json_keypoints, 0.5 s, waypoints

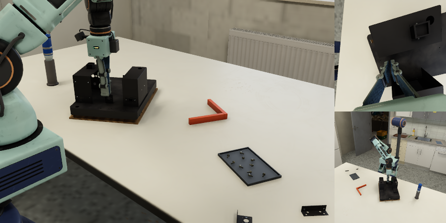R 448 223 90, 1 1 -100, 84 55 1, 7. Base. Camera -203 -670 514, 66 62 -42, 69 -73 0
{"arm": {"points": [446.6, 222.4, 210.3, 437.0, 215.9, 90.1, 459.2, 230.4, 90.5]}, "base": [0.0, 0.0, 0.000]}

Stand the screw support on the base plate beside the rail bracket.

{"arm": {"points": [452.1, 203.7, 267.2, 440.4, 195.3, 147.2, 464.2, 210.7, 147.2]}, "base": [0.0, 0.2, 0.000]}
